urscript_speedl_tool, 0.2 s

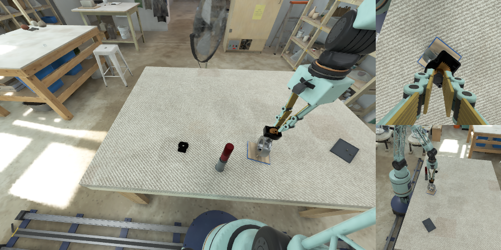R 409 438 367, 1 100 -1, -22 1 98, 18. Base. Head 12 50. Camera 686, 0 77 64, 100 0 0

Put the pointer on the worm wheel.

speedl(in_tool([0.009, 0.007, 0.039, 0.00, -0.01, 0.00]), a=5)
rq_move(243)
set_base([0.000, 0.000, 0.00])
set_head([0.00, 0.00])
